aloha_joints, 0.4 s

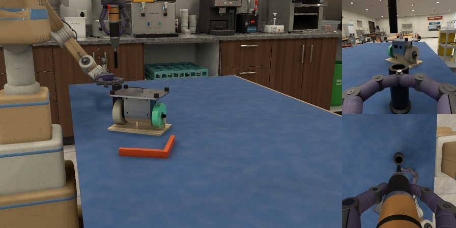R joints 124 -6 -109 89 -68 33 13, 356 -31 1057, 0 -1 -100, -99 13 0, 29, tips 0 -23 146, 0 23 146. L joints 32 26 -84 70 4 41 126, 347 -11 853, 17 -99 0, -99 -17 0, 0, tips 0 8 130, 0 -6 130. Torso joints 539. Base. Camera 157 -1473 1139, 27 92 -27, 96 -28 0
[0.560, 0.456, -1.466, 1.222, 0.064, 0.714, 2.201, 0.00, 0.000, 0.008, 0.130, 0.000, -0.006, 0.130, 2.159, -0.108, -1.905, 1.549, -1.186, 0.580, 0.231, 0.23, 0.000, -0.023, 0.146, 0.000, 0.023, 0.146, 0.539, 0.000, 0.000, 0.000]

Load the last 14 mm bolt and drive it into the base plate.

[0.562, 0.418, -1.463, 1.197, 0.059, 0.699, 2.194, 0.00, 0.000, 0.003, 0.127, 0.000, 0.002, 0.125, 2.132, -0.150, -1.901, 1.526, -1.174, 0.557, 0.257, 0.12, 0.000, 0.002, 0.135, 0.000, -0.012, 0.129, 0.540, 0.000, 0.000, 0.000]
